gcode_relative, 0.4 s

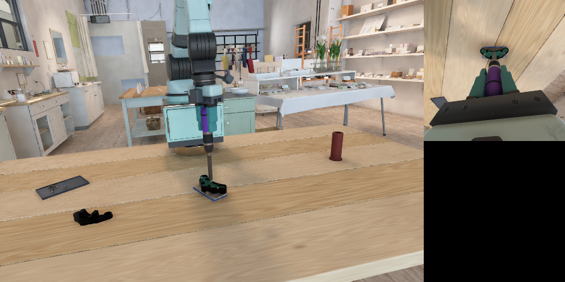R 426 -6 212, 0 1 -100, 82 57 1, 30. Camera 1149 -133 392, -94 18 -29, 20 98 -6

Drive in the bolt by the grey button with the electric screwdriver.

G91 G1 X-0.3 Y-0.8 Z-4.5 A0.0 B0.0 C0.0 S20.3
